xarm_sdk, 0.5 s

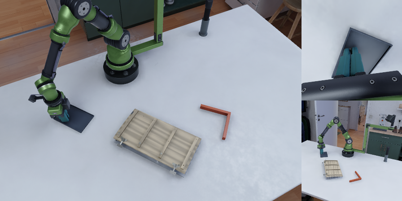R 152 -324 17, 2 5 -100, -93 37 0, 6. Camera 854 -260 967, -53 26 -81, 45 90 0
arm.set_servo_cartesian([151.8, -324.2, 17.5, 179.9, 2.9, -111.9])
arm.set_gripper_position(55)

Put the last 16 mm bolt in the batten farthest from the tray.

arm.set_servo_cartesian([151.5, -322.2, 24.0, 180.0, 2.9, -126.6])
arm.set_gripper_position(1)
